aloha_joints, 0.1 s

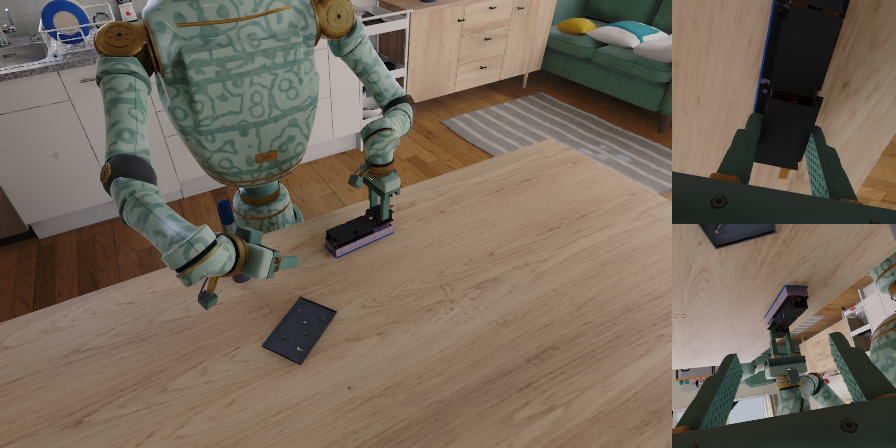R joints 64 16 -39 50 142 -137 -45, 521 -112 965, -43 64 -64, -83 -56 0, 75. L joints 18 35 -34 120 87 -135 10, 346 220 828, 0 1 -100, -100 -8 0, 37. Torso joints 355. Base. Camera 1122 -249 1517, -71 32 -63, 44 90 -5
[0.309, 0.612, -0.596, 2.094, 1.518, -2.356, 0.176, 0.33, 1.115, 0.275, -0.679, 0.868, 2.479, -2.390, -0.788, 0.68, 0.355, 0.000, 0.000, 0.000]

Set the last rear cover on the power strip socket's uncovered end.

[0.303, 0.606, -0.597, 2.088, 1.498, -2.344, 0.164, 0.00, 1.115, 0.274, -0.679, 0.867, 2.480, -2.390, -0.789, 0.68, 0.355, 0.000, 0.000, 0.000]
